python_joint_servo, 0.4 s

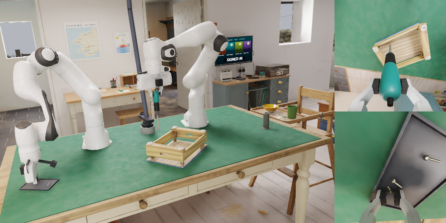R joints -93 36 37 135 -56 26 -91, 377 -711 16, -1 0 -100, 99 -13 -1, 12. L joints -36 33 100 117 -34 73 -91, 382 -65 347, -1 1 -100, -20 98 1, 35. Camera 1746 -580 650, -89 37 -27, 40 91 -6
right.servo_j([-1.619, 0.627, 0.644, 2.357, -0.972, 0.447, -1.583])
right.gripper.move(0.012)
left.servo_j([-0.622, 0.568, 1.742, 2.049, -0.586, 1.272, -1.588])
left.gripper.move(0.035)

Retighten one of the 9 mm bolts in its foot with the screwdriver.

right.servo_j([-1.621, 0.628, 0.646, 2.356, -0.969, 0.448, -1.587])
left.servo_j([-0.232, 0.587, 1.401, 1.784, -0.606, 1.300, -1.622])
left.gripper.move(0.025)
